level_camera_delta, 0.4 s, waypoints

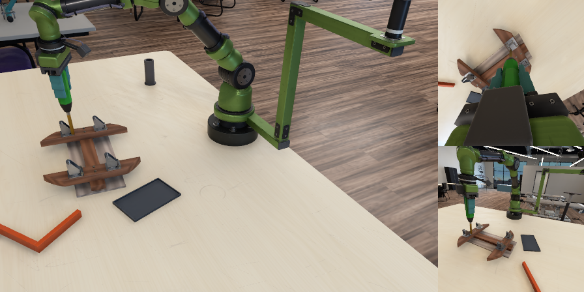R -419 472 1014, -2 99 13, 3 -13 99, 34. Camera 674, 2 54 84, 100 -3 0

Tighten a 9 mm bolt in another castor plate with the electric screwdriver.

R511508449536500509466
